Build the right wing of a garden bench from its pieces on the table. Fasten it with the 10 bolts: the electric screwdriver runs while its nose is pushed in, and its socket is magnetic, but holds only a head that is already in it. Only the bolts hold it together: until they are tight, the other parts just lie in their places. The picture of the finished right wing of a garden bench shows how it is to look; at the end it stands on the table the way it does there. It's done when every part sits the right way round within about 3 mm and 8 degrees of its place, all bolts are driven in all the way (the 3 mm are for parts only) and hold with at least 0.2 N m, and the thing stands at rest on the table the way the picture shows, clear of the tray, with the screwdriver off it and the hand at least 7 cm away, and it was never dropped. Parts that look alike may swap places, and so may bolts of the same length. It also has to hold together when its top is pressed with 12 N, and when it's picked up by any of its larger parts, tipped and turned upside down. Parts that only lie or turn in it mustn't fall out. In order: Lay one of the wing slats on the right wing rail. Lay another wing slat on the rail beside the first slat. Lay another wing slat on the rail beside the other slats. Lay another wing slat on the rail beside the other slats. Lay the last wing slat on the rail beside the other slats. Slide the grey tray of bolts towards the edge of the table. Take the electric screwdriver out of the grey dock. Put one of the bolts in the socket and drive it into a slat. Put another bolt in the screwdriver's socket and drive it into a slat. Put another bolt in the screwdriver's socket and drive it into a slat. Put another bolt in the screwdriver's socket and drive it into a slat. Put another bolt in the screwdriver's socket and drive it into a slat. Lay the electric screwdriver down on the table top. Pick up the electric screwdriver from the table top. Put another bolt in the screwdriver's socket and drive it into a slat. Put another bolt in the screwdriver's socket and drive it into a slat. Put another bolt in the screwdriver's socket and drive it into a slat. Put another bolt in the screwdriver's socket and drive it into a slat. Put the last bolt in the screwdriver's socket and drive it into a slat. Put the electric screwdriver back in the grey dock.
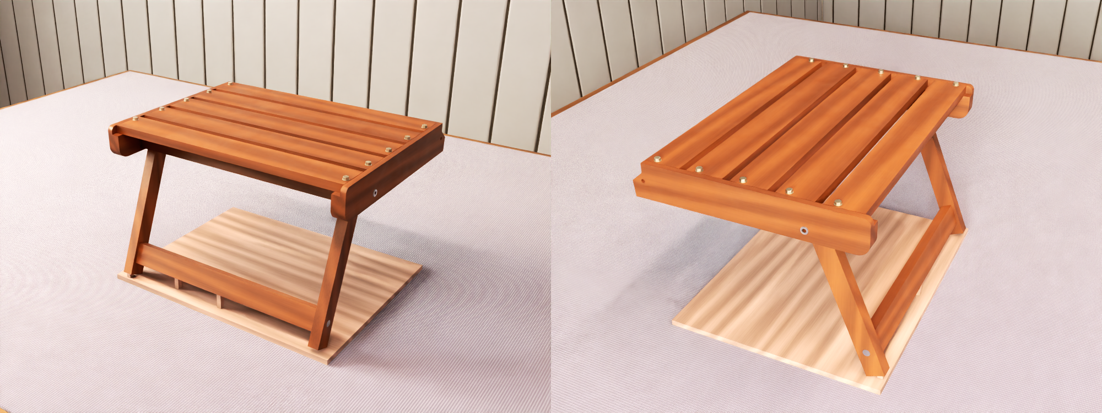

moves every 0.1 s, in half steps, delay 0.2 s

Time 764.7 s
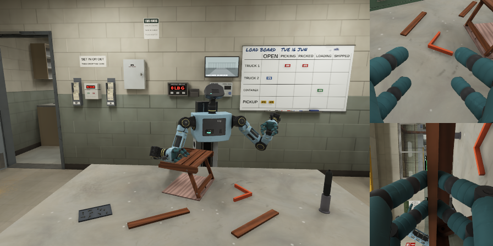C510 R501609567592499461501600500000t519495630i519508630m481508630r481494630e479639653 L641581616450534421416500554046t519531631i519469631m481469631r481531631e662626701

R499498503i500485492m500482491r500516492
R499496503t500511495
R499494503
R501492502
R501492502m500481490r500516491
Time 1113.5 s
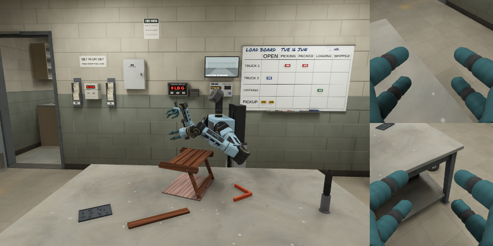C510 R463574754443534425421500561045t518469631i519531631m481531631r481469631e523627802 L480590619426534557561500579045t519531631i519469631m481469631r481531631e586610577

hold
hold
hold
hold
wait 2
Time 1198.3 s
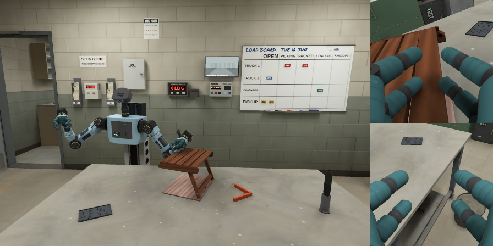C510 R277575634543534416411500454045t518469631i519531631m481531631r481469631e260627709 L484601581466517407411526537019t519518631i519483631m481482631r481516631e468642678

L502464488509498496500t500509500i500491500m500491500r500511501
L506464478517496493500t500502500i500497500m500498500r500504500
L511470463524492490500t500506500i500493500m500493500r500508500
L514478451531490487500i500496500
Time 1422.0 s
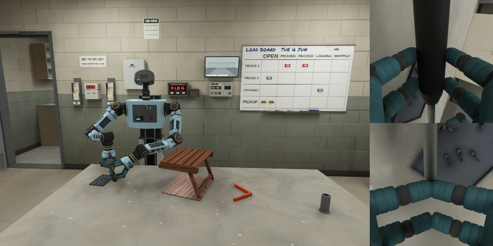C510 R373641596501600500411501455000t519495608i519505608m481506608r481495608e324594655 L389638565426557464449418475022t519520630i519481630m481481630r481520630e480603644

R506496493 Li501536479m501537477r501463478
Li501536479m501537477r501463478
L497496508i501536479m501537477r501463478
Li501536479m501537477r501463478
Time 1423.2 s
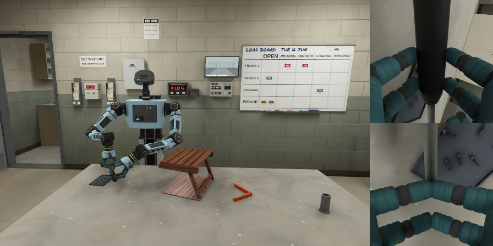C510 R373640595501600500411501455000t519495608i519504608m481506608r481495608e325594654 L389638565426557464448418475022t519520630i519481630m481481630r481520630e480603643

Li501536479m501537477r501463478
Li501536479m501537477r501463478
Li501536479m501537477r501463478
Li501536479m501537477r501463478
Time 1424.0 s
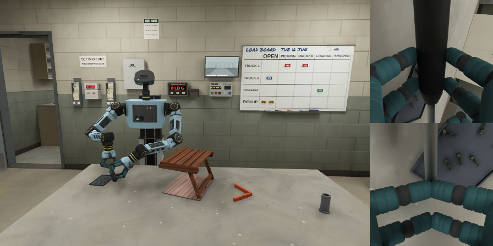C510 R373640595501600500411501455000t519495608i519504608m481506608r481495608e325594654 L389638565426557464448418475022t519520630i519481630m481481630r481520630e480603643

Li501536479m501537477r501463478
Li501536479m501537477r501463478
Rr500508494 Li501536479m501537477r501463478
Rm500492494 Li501536479m501537477r501463478
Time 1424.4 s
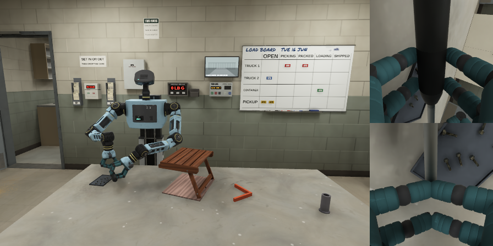C510 R373640595501600500411501455000t519495608i519504608m481506608r481495608e325594654 L389638565426557464448418475022t519520630i519481630m481481630r481520630e480603643

Li501536479m501537477r501463478
Li501536479m501537477r501463478
Li501536479m501537477r501463478
Li501536479m501537477r501463478
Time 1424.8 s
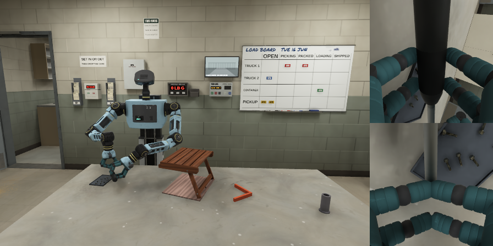C510 R373640595501600500411501455000t519495608i519504608m481506608r481495608e325594654 L389638565426557464448418475022t519520630i519481630m481481630r481520630e480603643

Li501536479m501537477r501463478
Li501536479m501537477r501463478
Li501536479m501537477r501463478
Li501536479m501537477r501463478
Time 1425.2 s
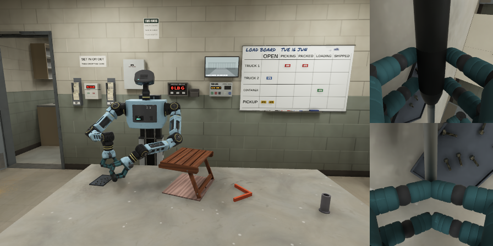C510 R373640595501600500411501455000t519495608i519504608m481506608r481495608e325594654 L389638565426557464448418475022t519520630i519481630m481481630r481520630e480603643

Li501536479m501537477r501463478
Li501536479m501537477r501463478
Li501536479m501537477r501463478
Li501536479m501537477r501463478
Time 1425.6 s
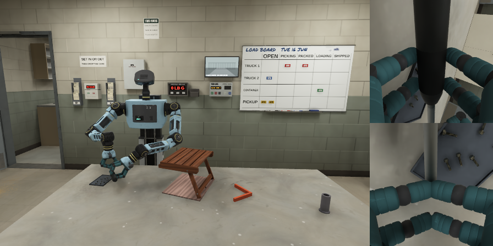C510 R373640595501600500411501455000t519495608i519504608m481506608r481495608e325594654 L389638565426557464448418475022t519520630i519481630m481481630r481520630e480603643

Li501536479m501537477r501463478
Li501536479m501537477r501463478
Li501536479m501537477r501463478
Li501536479m501537477r501463478
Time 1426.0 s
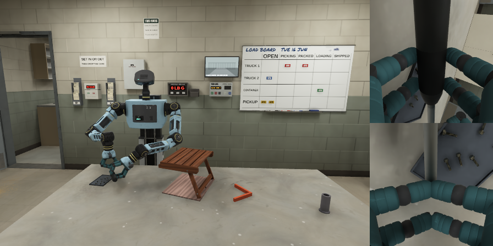C510 R373640595501600500411501455000t519495608i519504608m481506608r481495608e325594654 L389638565426557464448418475022t519520630i519481630m481481630r481520630e480603643

Li501536479m501537477r501463478
Li501536479m501537477r501463478
Li501536479m501537477r501463478
Li501536479m501537477r501463478
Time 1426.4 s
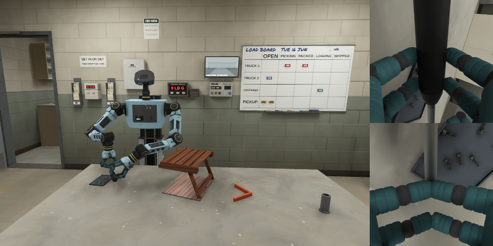C510 R373640595501600500411501455000t519495608i519504608m481506608r481495608e325594654 L389638565426557464448418475022t519520630i519481630m481481630r481520630e480603643

Li501536479m501537477r501463478
Rt500506496i500491493m500490493r500510493 Li501536479m501537477r501463478
Rm500490492r500510492 Li501536479m501537477r501463478
R502498499t500505497i500492494m500492494r500508494 Li501536479m501537477r501463478
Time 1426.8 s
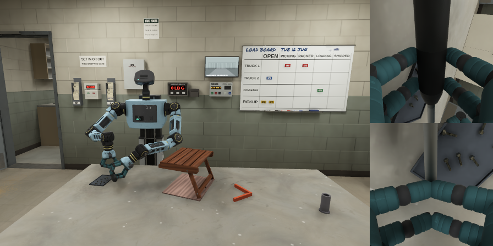C510 R373640595501600500411501455000t519495608i519504608m481506608r481495608e325594654 L389638565426557464448418475022t519520630i519481630m481481630r481520630e480603643

R501498502t500502498i500497497m500496497r500503497 Li501536479m501537477r501463478
Rt500499500i500501500m500501500r500499500 Li501536479m501537477r501463478
R500498504t500497500i500503500m500503500r500497500 Li501536479m501537477r501463478
R498498505t500499500i500501500m500501500r500500499 L500498504i501536479m501537477r501463478
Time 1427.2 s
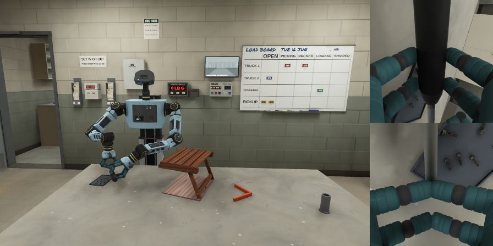C510 R373641595501600500411501455000t519495609i519505608m481506609r481495609e325594655 L389638565426557464448418475022t519520630i519481630m481481630r481520630e480603643

R498498510t500497500i500502500m500502499r500499499 L501498502i501536479m501537477r501463478
R495496513t500496500i500504500m500503500r500497500 L503496497i501536479m501537477r501463478
R490498524t500494500i500506500m500504500r500495500 L510490487i501536479m501537477r501463478
R486498530t500497501i500504501m500502501r500497501 L515486479i501536479m501537477r501463478
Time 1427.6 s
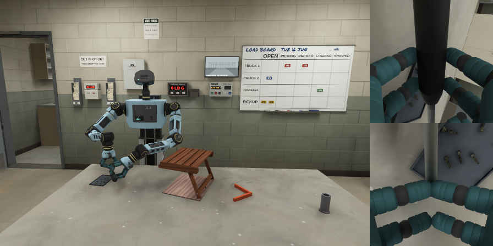C510 R373640596501600500411501455000t519493608i519506608m481508609r481493608e324594656 L389638565426557464448418475022t519520630i519481630m481481630r481520630e479603643

R482500529501494502500 L525472472496500500500i501536479m501537477r501463478
R480502524501488502500t500501501i500500501r500501501 L536458468490502498500i501536479m501537477r501463478
R478506509500478500500t500501499i500498499m500497499r500503499 L553438465483502496500i501536479m501537477r501463478
R479510496500470500500t500501500i500499500m500499500r500501500 L564426467477504497500i501536479m501537477r501463478e549480488
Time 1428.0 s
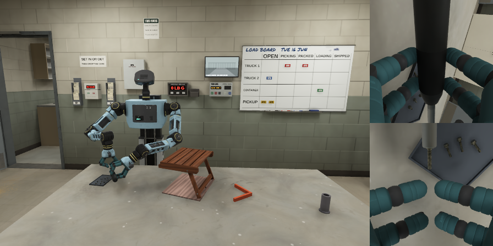C510 R370640600500600500412500453005t519489609i519511609m481511609r481489609e320594659 L392635561426557463448418476022t519520630i519481630m481481630r481520630e481601641

R476512480500462500500 L574416474470506495500i501536479m501537477r501463478
R476512469500458500500 L576410479465506495500i501536479m501537477r501463478
R476512462500454500500 L579406482463506494500i501536479m501537477r501463478
R477512460500454500500 L580404484463506494500i501536479m501537477r501463478
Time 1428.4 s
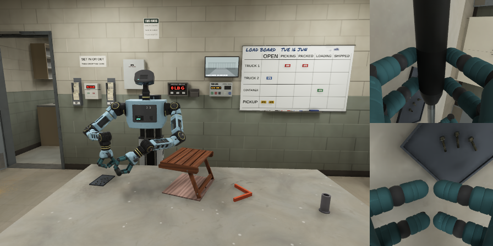C510 R366642598500600500421500438004t519490609i519510609m481509609r481491609e319592659 L403623555427553457446417489022t519520630i519481630m481481630r481520630e490598640

R477514460500454500500 L580404484462508492500i501536479m501537477r501463478
R475514461498454501500 L580404484462508492500i501536479m501537477r501463478
R476518464498456501500 L578406485462506492500i501536479m501537477r501463478
R481524469498462501500 L578406485462504492500i501536479m501537477r501463478e555470503
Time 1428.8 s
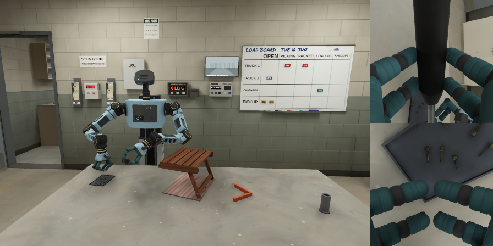C510 R362645592501600501438501421004t519490609i519510609m481510609r481490609e320591656 L415609552427547450442419507022t519520630i519481630m481481630r481520630e499596641

R486528478498470501500e509494485 L578406485463504489500i501536479m501537477r501463478
R489530485498480501500 L580404484463502489500i501536479m501537477r501463478
R495528493498488501500 L580404484463502489500i501536479m501537477r501463478
R499522498 L580404484463502489500i501536479m501537477r501463478
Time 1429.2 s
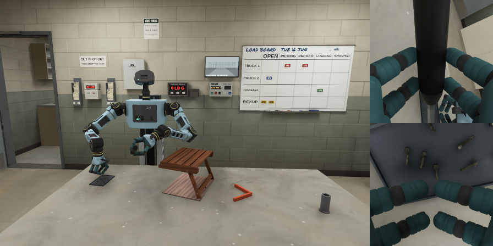C510 R359649586500600501460501408004t519490609i519510609m481510609r481490609e322589653 L430591548428539442438427528022t519520630i519481630m481481630r481520630e511590643

R501514502 L582410483462502488500i501536479m501537477r501463478
L586416482464502487500i501536479m501537477r501463478
L591430479464500487500i501536479m501537477r501463478
L598446476464498487500i501536479m501537477r501463478
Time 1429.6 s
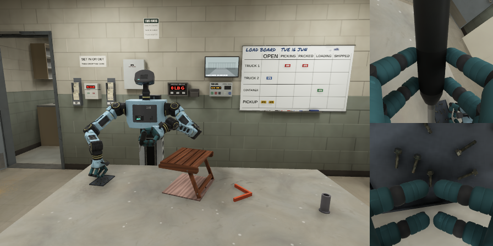C510 R358653585500600500463500407004t519490609i519510609m481510609r481490609e322590653 L442577545430531436434438542022t519520630i519481630m481481630r481520630e516586644

L607468475464498487500i501536479m501537477r501463478
L613482475463496485500i501536479m501537477r501463478
L617494475463496485500i501536479m501537477r501463478
L617500475464496482500i501536479m501537477r501463478
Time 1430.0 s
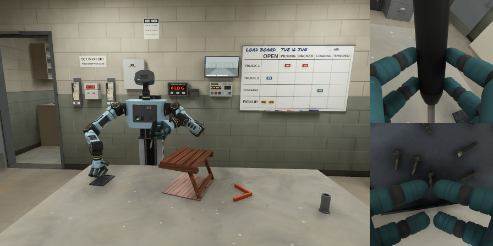C510 R359653585500600500463500407004t519490609i519510609m481510609r481490609e322590653 L461567541433522429429456554022t519520630i519481630m481481630r481520630e522583648

L619500474464494482500i501536479m501537477r501463478
L618500472466492482500i501536479m501537477r501463478
L617500473467492483500i501536479m501537477r501463478
L613500475467492483500i501536479m501537477r501463478
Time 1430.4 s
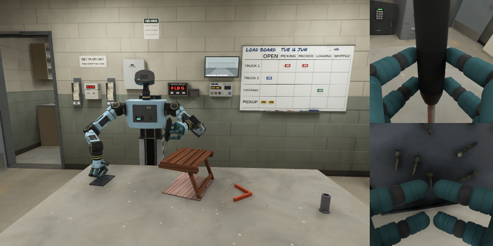C510 R359653585500600500463500407004t519490609i519510609m481510609r481490609e322590653 L482566536436513424424475560022t519520630i519481630m481481630r481520630e523585650

L599506478472492484500i501536479m501537477r501463478
L584514482475494487500i501536479m501537477r501463478
L559524486483496490500i501536479m501537477r501463478
L537528491489496494500i501536479m501537477r501463478
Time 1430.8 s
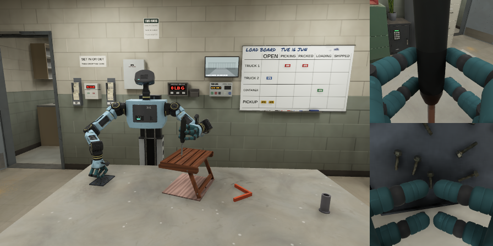C510 R359653585500600500463500407004t519490609i519510609m481510609r481490609e322590653 L501567531440505420420494560022t519520630i519481630m481481630r481520630e521585648

L516524498i501536479m501537477r501463478
L505518502i501536479m501537477r501463478
L500510504i501536479m501537477r501463478
Li501536479m501537477r501463478
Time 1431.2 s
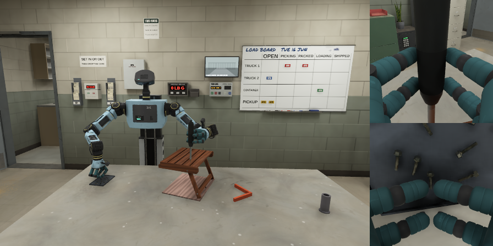C510 R359653585500600500463500407004t519490609i519510609m481510609r481490609e322590653 L508572529442501419419500558022t519520630i519481630m481481630r481520630e519586647

Li501536479m501537477r501463478
Li501536479m501537477r501463478
Li501536479m501537477r501463478
Li501536479m501537477r501463478
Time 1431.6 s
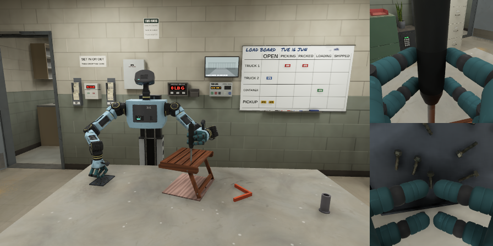C510 R359653585500600500463500407004t519490609i519510609m481510609r481490609e322590653 L508573529442502419419500558022t519520630i519481630m481481630r481520630e519587647

Li501536479m501537477r501463478
Li501536479m501537477r501463478
Li501536479m501537477r501463478
Li501536480m501537478r501463478
Li501536480m501537478r501463478
Li501536479m501537477r501463478
Li501536479m501537477r501463478
Li501536480m501537478r501463478
Li501536480m501537478r501463478
Li501536480m501537478r501463478
Li501536479m501537477r501463478
Li501536479m501537477r501463478
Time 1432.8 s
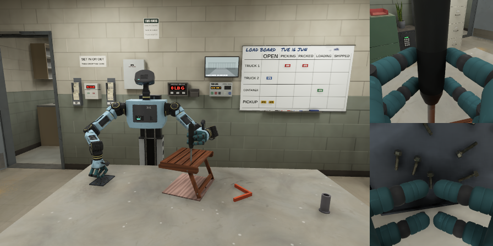C510 R359653585500600500463500407004t519490609i519510609m481510609r481490609e322590653 L508573529442502419419500558022t519520630i519481630m481481630r481520630e519587647

Li501536480m501537478r501463478
Li501536480m501537478r501463478
Li501536480m501537478r501463478
Li501536479m501537477r501463478
Li501536479m501537477r501463478
Li501536480m501537478r501463478
Li501536480m501537478r501463478
Li501536480m501537478r501463478
Li501536480m501537478r501463478
Li501536480m501537478r501463478
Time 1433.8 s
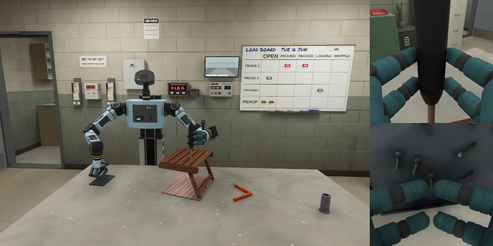C510 R359653585500600500463500407004t519490609i519510609m481510609r481490609e322590653 L508573529442502419419500558022t519520630i519481630m481481630r481520630e519587647

Li501536479m501537477r501463477
Li501536479m501537477r501463477
Li501536480m501537478r501463478
Li501536479m501537477r501463478
Li501536479m501537477r501463478
Li501536479m501537477r501463478
Li501536479m501537477r501463478
Li501536479m501537477r501463478
Li501536479m501537477r501463478
Li501536479m501537477r501463478
Li501536479m501537477r501463478
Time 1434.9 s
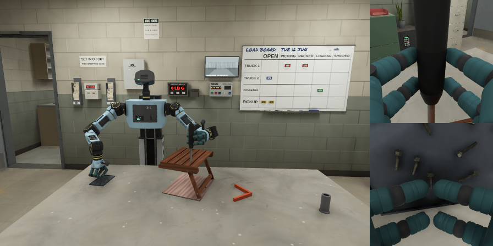C510 R359653585500600500463500407004t519490609i519510609m481510609r481490609e322590653 L508573529442502419419500558022t519520630i519481630m481481630r481520630e519587647

Li501536479m501537477r501463478
Li501536480m501537478r501463478
Li501536480m501537478r501463478
Li501536479m501537477r501463478
Li501536479m501537477r501463478
Li501536479m501537477r501463478
Li501536479m501537477r501463478
Li501536479m501537477r501463478
Li501536479m501537477r501463478
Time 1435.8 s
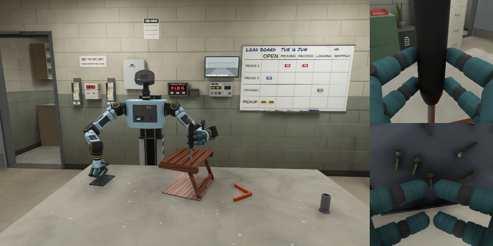C510 R359653585500600500463500407004t519490609i519510609m481510609r481490609e322590653 L508573529442502419419500558022t519520630i519481630m481481630r481520630e519587647

L499496503i501536480m501537478r501463478
L500498500i501536480m501537478r501463478
L502498495i501536479m501537477r501463478
L506500489i501536479m501537477r501463478
L507500486i501536479m501537477r501463478
L507500486i501536480m501537478r501463478
